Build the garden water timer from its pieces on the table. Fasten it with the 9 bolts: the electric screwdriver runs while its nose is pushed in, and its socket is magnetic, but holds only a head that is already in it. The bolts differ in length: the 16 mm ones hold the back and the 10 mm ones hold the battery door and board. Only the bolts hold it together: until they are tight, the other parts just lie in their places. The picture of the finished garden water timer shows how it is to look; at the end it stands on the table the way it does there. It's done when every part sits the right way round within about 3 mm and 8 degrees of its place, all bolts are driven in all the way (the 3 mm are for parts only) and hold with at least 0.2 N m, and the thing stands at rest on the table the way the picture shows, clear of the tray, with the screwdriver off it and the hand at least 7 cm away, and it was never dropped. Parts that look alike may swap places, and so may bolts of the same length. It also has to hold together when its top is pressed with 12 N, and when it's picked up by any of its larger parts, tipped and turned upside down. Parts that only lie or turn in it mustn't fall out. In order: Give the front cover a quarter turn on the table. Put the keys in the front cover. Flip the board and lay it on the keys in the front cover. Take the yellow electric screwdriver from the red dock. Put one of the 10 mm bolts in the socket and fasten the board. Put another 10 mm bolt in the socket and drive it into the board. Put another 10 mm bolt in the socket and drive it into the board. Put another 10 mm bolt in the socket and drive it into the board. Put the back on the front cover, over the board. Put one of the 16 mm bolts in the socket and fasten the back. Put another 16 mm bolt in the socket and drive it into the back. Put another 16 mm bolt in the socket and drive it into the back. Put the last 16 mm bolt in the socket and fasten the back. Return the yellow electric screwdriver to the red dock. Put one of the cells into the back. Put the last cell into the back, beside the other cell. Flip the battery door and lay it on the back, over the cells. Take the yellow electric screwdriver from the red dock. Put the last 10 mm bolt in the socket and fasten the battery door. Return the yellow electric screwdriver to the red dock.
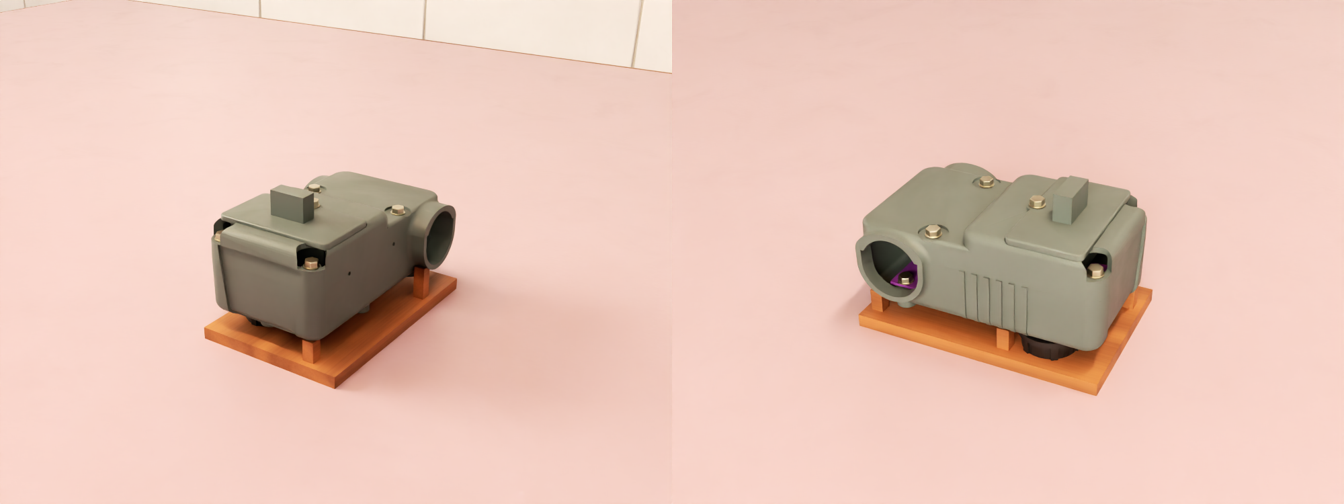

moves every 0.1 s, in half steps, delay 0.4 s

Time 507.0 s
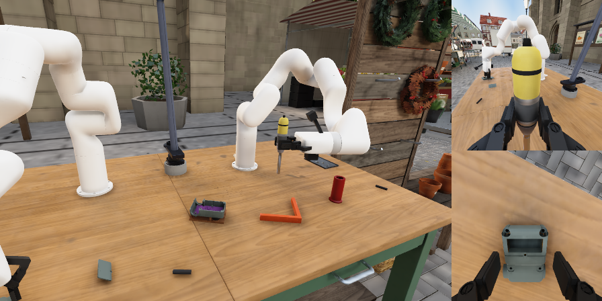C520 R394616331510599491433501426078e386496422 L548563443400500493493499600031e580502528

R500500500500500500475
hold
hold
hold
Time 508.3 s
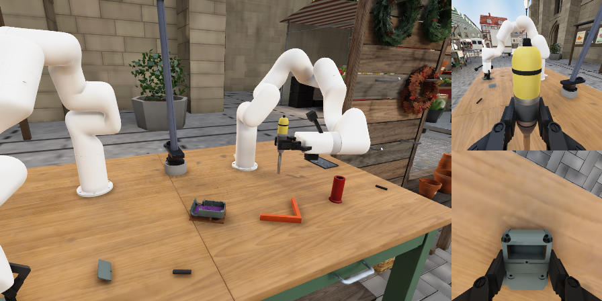C520 R395618330511599491433500426061e386497421 L548563443400500493493499600031e580502528

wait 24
R499490502
R501474503
R508456508
R520446519501496503500
R538446538501492503500
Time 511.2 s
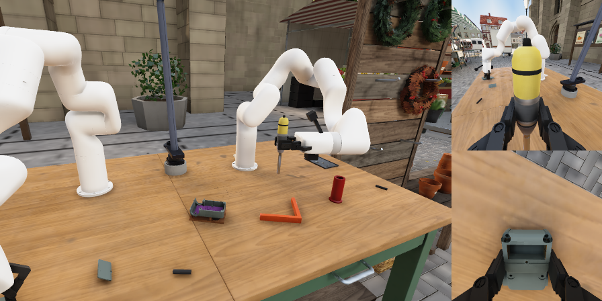C520 R395618330511599491433500426061e386497421 L548563443400500493493499600031e580502528

R558454557501488503500
R567464572503488503500
R566466574502486505500
R565468573501486503500
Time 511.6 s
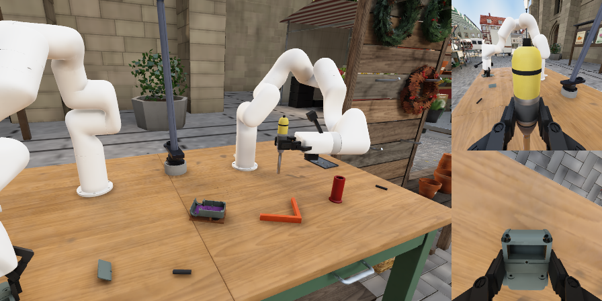C520 R398608333510599490434499424061e386493426 L548563443400500493493499600031e580502528

R570470575501486503500
R573472579503486503500
R576472582503486503500
R572480581503486503500
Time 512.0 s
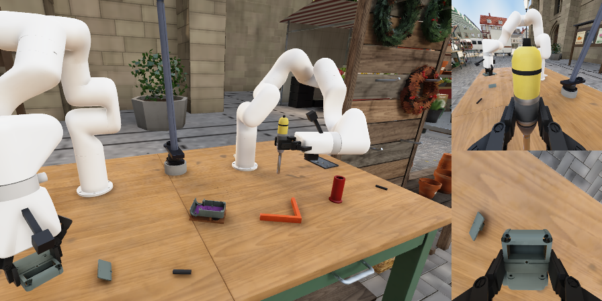C520 R411600348508599492442498419061e386486439 L548563443400500493493499600031e580502528

R573486579503486503500
R573490579503486503500
R569496577503486503500
R569504579503486503500
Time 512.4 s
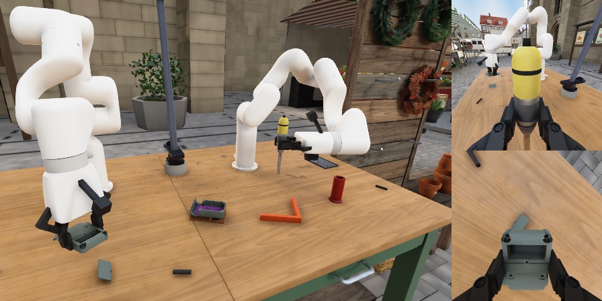C520 R426594365507600494450498413061e384483452 L548563443400500493493499600031e580502528

R569504579501486503500
R570508582501486503500
R569514577501486503500
R568522576503486503500
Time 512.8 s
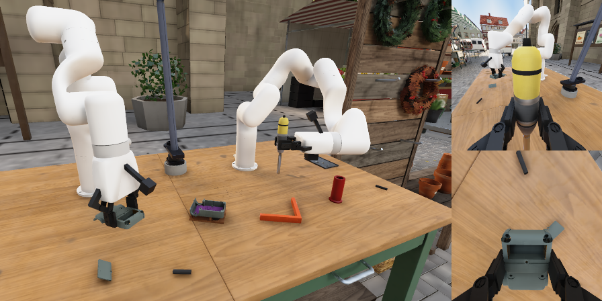C520 R443593384504600496461498408061e383481459 L548563443400500493493499600031e580502528

R571522578504484502500
R569522573504486502500
R569526573504486502500
R566530569501488503500
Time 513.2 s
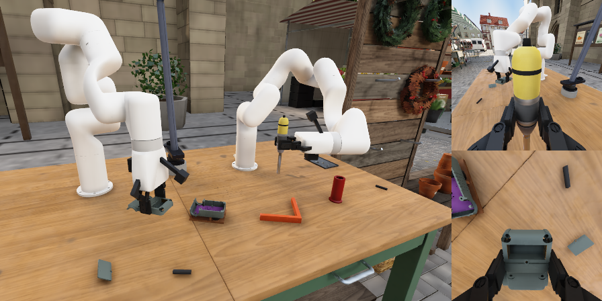C520 R456596399502600497470498405061e384481461 L548563443400500493493499600031e580502528

R562532563501488503500
R546526550502490501500
R530518537
R517510522501496498500
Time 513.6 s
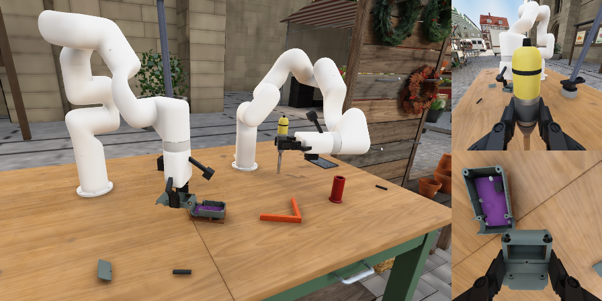C520 R470601415501600500480500402061e390482458 L548563443400500493493499600031e580502528

hold
R502498501
hold
hold
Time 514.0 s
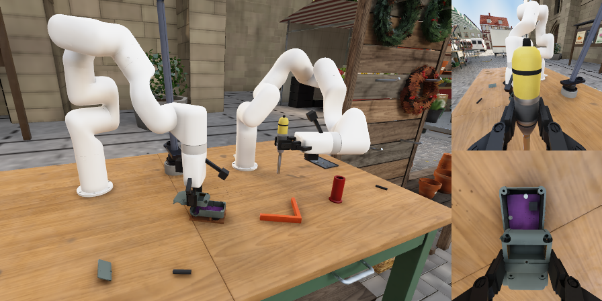C520 R479606426500600500485500401061e398485454 L548563443400500493493499600031e580502528

R500500500
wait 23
R512500498
R526502496
R540502493
R545504491
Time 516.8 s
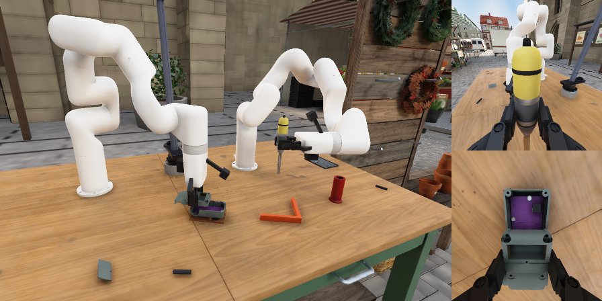C520 R480606426500600500486500401061e398485454 L548563443400500493493499600031e580502528

R543504492
R533506494
R518508499
R509508499
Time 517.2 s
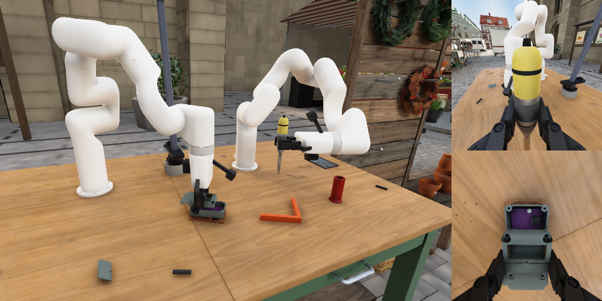C520 R486606425500600501486501401061e401486452 L548563443400500493493499600031e580502528

R502512501
R503508499
R500506500
hold
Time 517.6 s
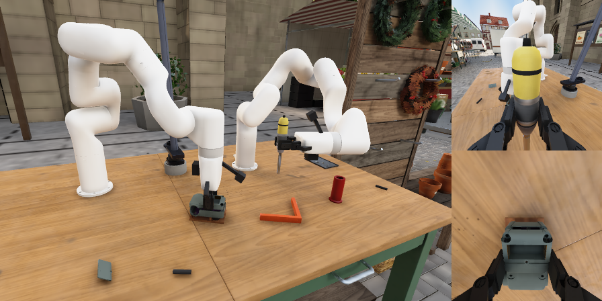C520 R492608424500600500486500401061e407489449 L548563443400500493493499600031e580502528

hold
hold
hold
hold
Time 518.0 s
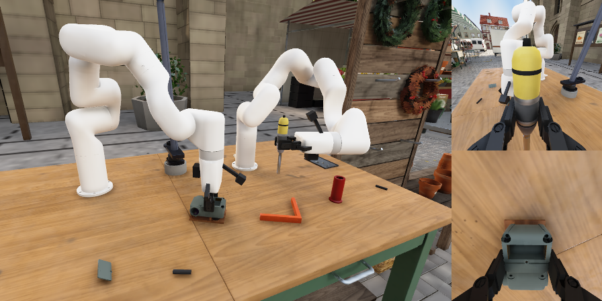C520 R492609424500600500487500401061e408490448 L548563443400500493493499600031e580502528

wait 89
R500500500500500500515
hold
hold
hold
hold
hold
hold
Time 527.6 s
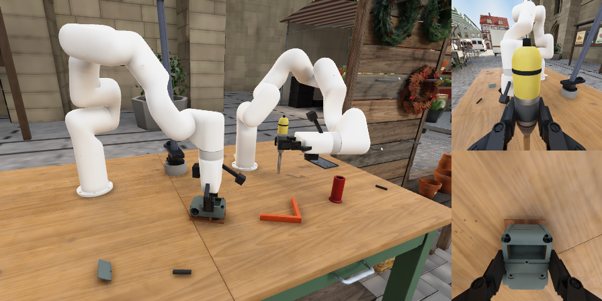C520 R492609424500600500486501401069e408490448 L548563443400500493493499600031e580502528

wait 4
R500486500
R500470500
R500450500500506500500
R499440502500514500497
R506430501500540500500
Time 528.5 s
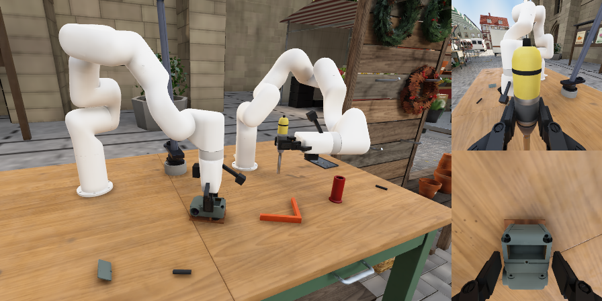C520 R492609424500600501486501401076e408490448 L548563443400500493493499600031e580502528

R511426500502566501495
R512424498502580501500
R515424495501586503500
R512424498501586503497
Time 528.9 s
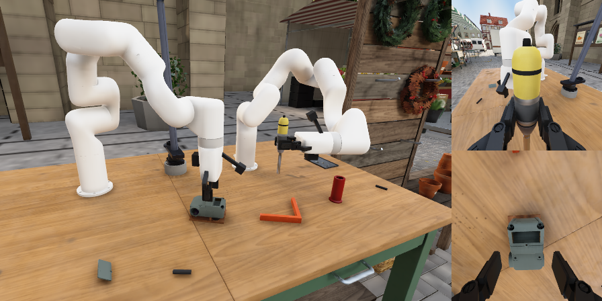C520 R492598424501600500478500402073e403487451 L548563443400500493493499600031e580502528

R507426499499584502494
R510422496500586500500
R513426501502586501500
R512426498502586501500
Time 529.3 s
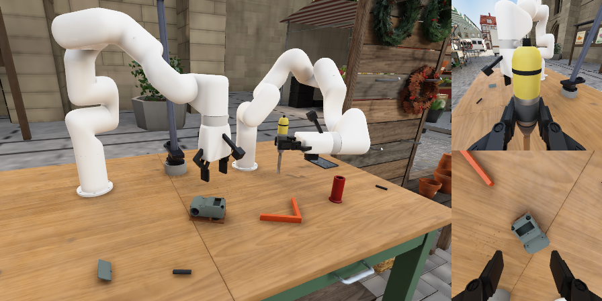C520 R495582424500600501427501432069e399485455 L548563443400500493493499600031e580502528

R513424499499586502495 L498498499
R512424498499584502500 L488498493500498500500
R512426498502586501500 L474500485500494500500
R512428497502586501500 L452500475498488499500
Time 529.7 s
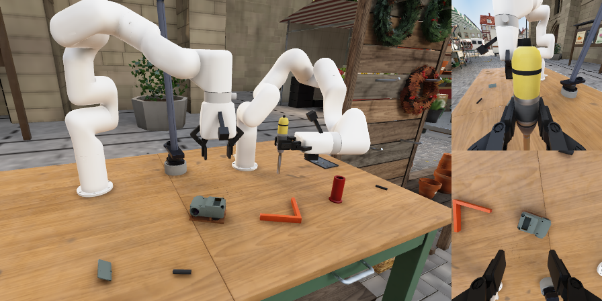C520 R497564424501600501400501497065e397484457 L548563443400500493493499600031e580502528

R515428500501586503495 L435502468498482499500
R515428500499584502500 L421502462500480500500
R512436497500576500500 L416504458499478502500
R508450497502560501500 L411504458500478500500
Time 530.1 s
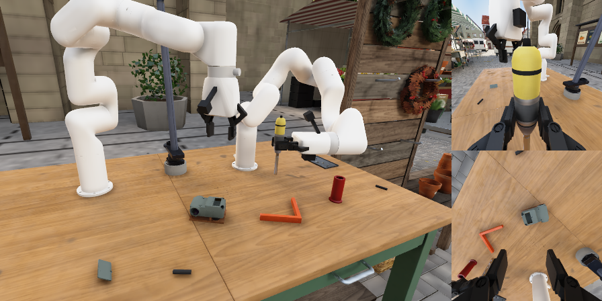C520 R499550423501600500413501550060e397484458 L544563441400500490490499600031e579501527

R504466500502540501500 L413504463500482500500
R503484499499520502500 L425502468500486500500
L433498474500490500500
R500500500500500500500 L438494476
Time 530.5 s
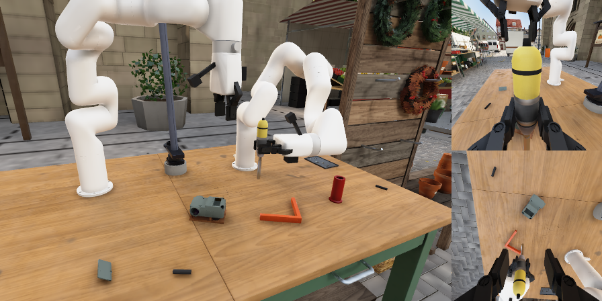C520 R502535423501600500456500590055e401485456 L527564433403499477477500597031e572495526

L440492479
L451490483
L463492489
L483496495
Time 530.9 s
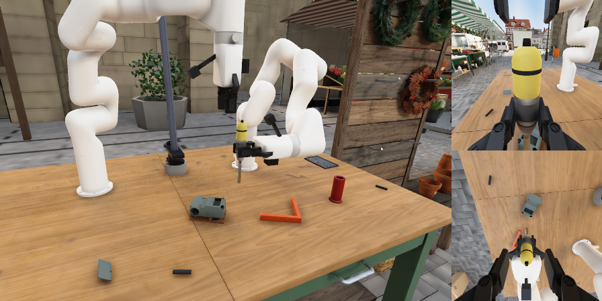C520 R502532423500600500468500595055e403486455 L511564426405500469469500595031e566492523

hold
L501498498
hold
hold
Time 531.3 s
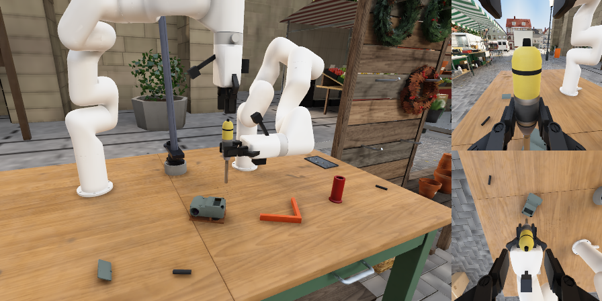C520 R502532423500600500468500595055e402486455 L502563423405500468468500595031e563490520

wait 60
R500504500500500500497
R501514503
R501528503500500500505
R502540501
R499546497
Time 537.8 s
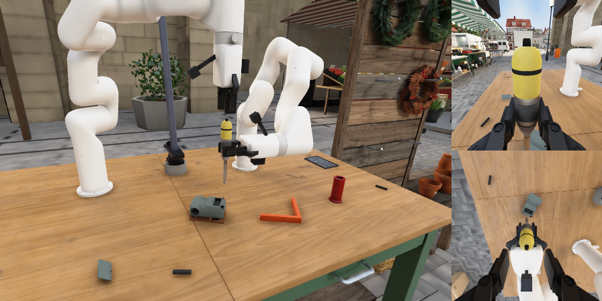C520 R502532423500600500468500595055e402486455 L502563423405500468468500595031e563490520

R497550497
R497550497
R499548497
R502540496
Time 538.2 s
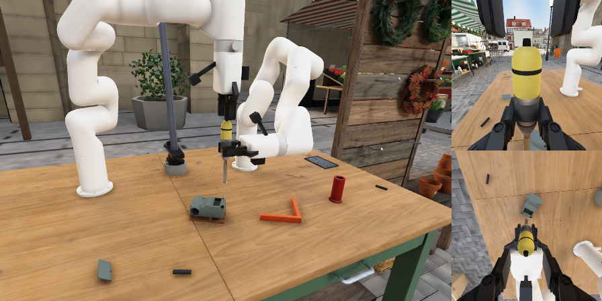C520 R503538423500600500468500595050e402486456 L502563423405500468468500595031e563490520

R501530498
R499522502
R499510502498500499500
hold
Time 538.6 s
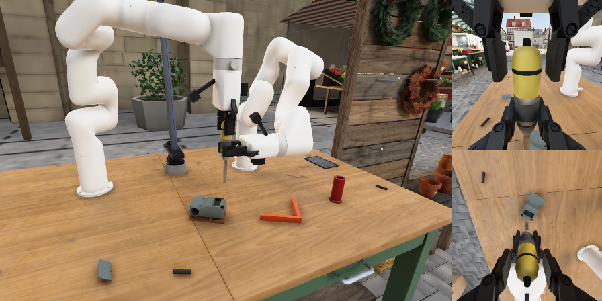C520 R502548423500600500468500595050e401485456 L502563423405500468468500595031e563490520

R500498500
R500500500500500500460
R500500500500500500460
R500500500500500500460
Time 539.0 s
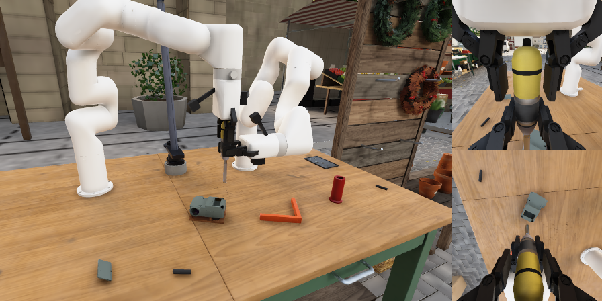C520 R502553422500600500468500595050e401485456 L502563423405500468468500595031e563490520

hold
R500500500500500500460
hold
hold
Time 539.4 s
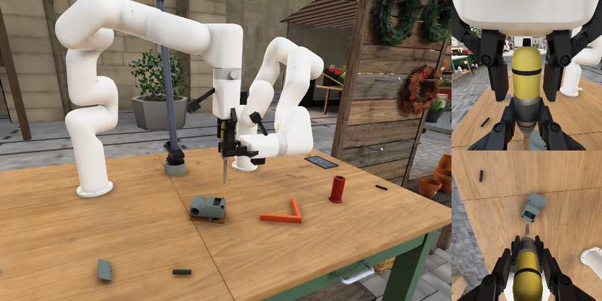C520 R502553423500600499468501595045e401485456 L502563423405500468468500595031e563490520

hold
hold
hold
hold
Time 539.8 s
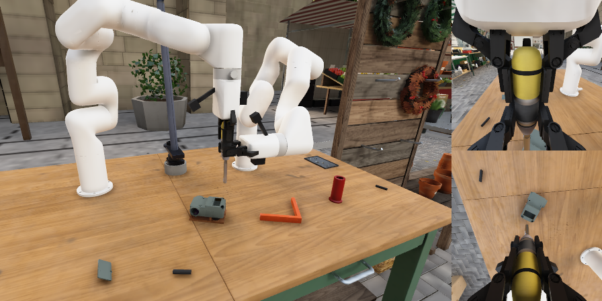C520 R502553423500600500468500595031e401485456 L502563423405500468468500595031e563490520

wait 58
L499500502500500500523
hold
hold
hold
hold
hold
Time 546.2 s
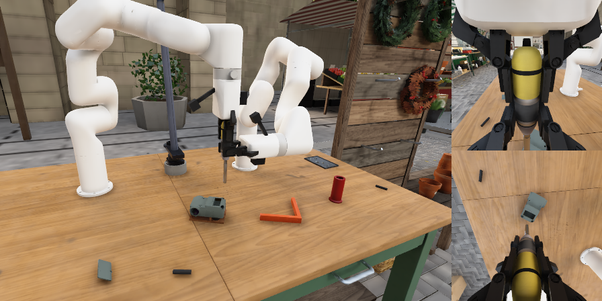C520 R502553423500600500468500595031e401485456 L502563423405500468468500595031e563490520

hold
R500496500
hold
hold
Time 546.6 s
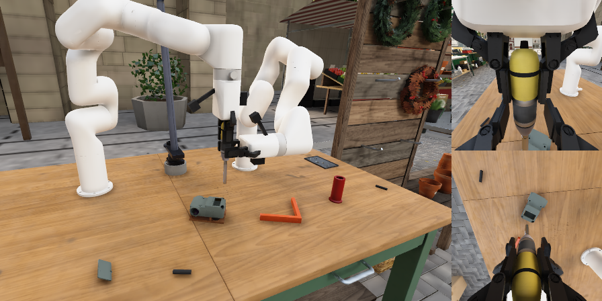C520 R502553422500600499468501595031e401485456 L502563423405500468468500595054e563490520

L503500499
L514500504
L531500509
L554500516
L570500525502500501503
L579510538518500503503
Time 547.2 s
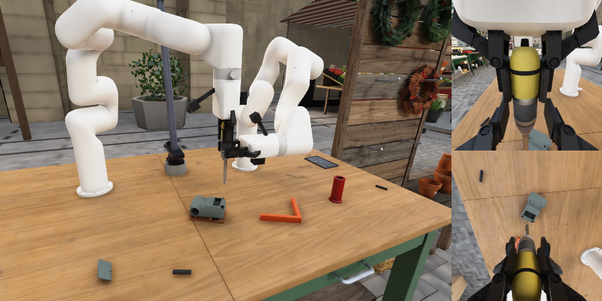C520 R502553422500600499468501595031e401485456 L502563423405500468468500595054e563490520

L581520554537502505495
L575526564550500504500
R500498500500498500500 L572530572560498502489
R504500500500488500500 L568528576560496497500
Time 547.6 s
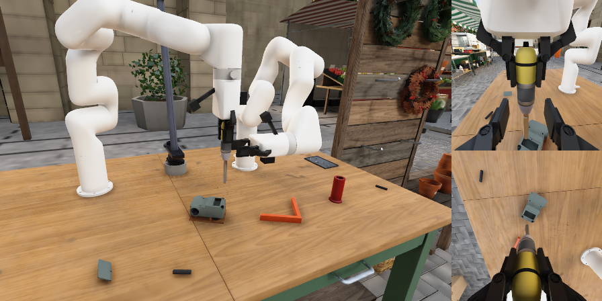C520 R502553422500600499468501595031e401485456 L512563426405500468468499595054e563490524

R510502498500474500500 L567526578558494492497
R516502498500452500500 L569526579555494488500
R523500497500434500500 L569528579549492486500
R527502498500422500500 L572530581547490481497
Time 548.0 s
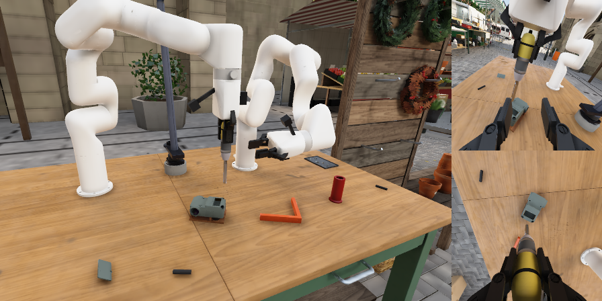C520 R502553422500600500468501595031e401485456 L528568439406509468467467588046e556486527

R527508498500418500500 L572530581544490478494
R527506494500422500500 L573530579539490475500
R526502496500426500500 L576530578536490472500e463500480
R519502495500440500500 L576530578535488469497
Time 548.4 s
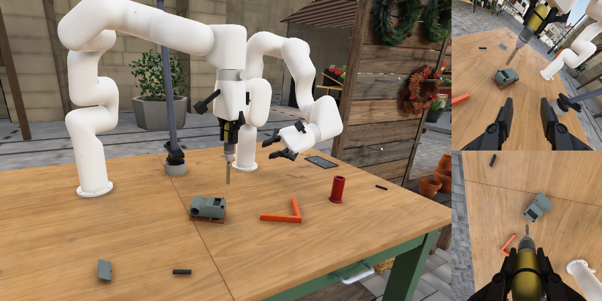C520 R506554422500600500433500574031e405487454 L545574458410531469456436563041e539482525

R513502499500462500500 L571528574531490468494
R506500501500480500500 L574528577529488467500
R502500501 L572528576525490467497e471506477
L576530578523490466500
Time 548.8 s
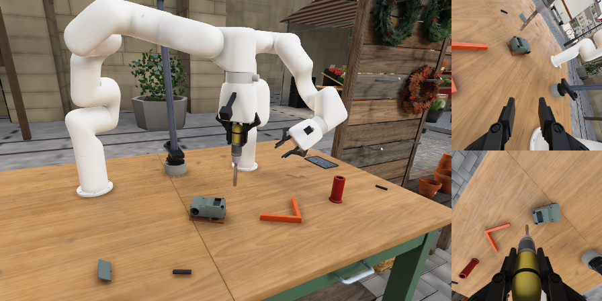C520 R511555421500600500404500527031e409490451 L560581475421555473439432540035e530482521

L575532575521492466500
L574530577519492465500
L574528577517492466494e489504485
L578528578514492467500
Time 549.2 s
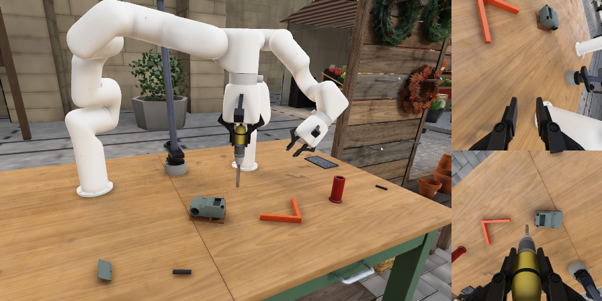C520 R513556421500600500401500514031e410490450 L576587491438576480422442521027e525482517

L576528578513494469497
L575528575513496469500
L575528575512496471497e525498513
L571530578512496472500
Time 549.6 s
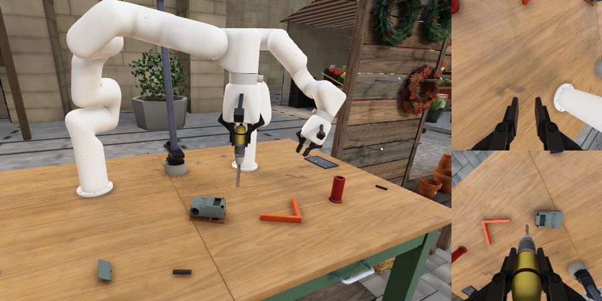C520 R513556421500600500401500514031e410490450 L589592506457589486410458510022e524483516

L568528576509498473500
L570528575508498477497
L576528578507498479494
L574526571506500481500
